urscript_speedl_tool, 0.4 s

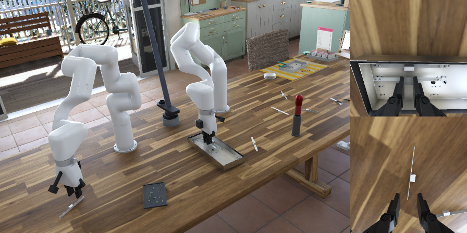R -493 851 1047, 0 100 1, -91 -1 41, 34. L 93 875 1422, 0 100 -3, 52 -3 -85, 17. Camera 920, -4 46 89, 100 8 0

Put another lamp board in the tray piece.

speedl(in_tool([0.000, 0.000, 0.000, 0.00, 0.00, 0.00]), a=5) # right
rq_move(158) # right
speedl(in_tool([0.000, -0.001, 0.021, 0.00, 0.00, 0.00]), a=5) # left
rq_move(229) # left
